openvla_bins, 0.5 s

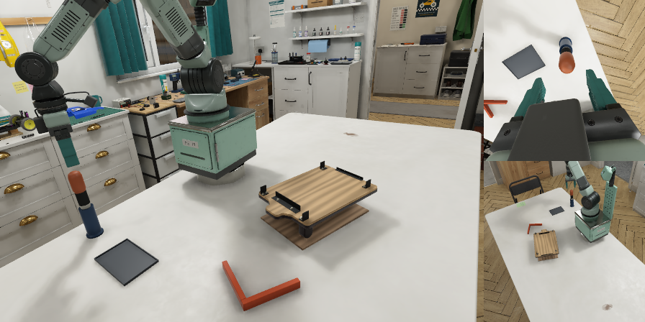R -446 -11 763, 9 91 41, -56 -29 77, 70. Camera 517, -8 -91 -41

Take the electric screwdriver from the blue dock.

125 129 130 128 130 130 190
